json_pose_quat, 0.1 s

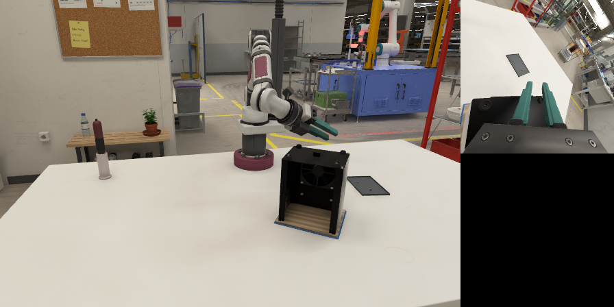R 419 102 243, -17 87 -47, 67 45 59, 20. Camera 1206 -345 497, -92 19 -34, 20 98 -1
{"arm": {"position": [0.419, 0.102, 0.243], "rotation": [0.254, -0.272, -0.813, -0.448], "gripper": 0.020}}

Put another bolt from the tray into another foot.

{"arm": {"position": [0.413, 0.124, 0.237], "rotation": [0.242, -0.166, -0.864, -0.410], "gripper": 0.013}}
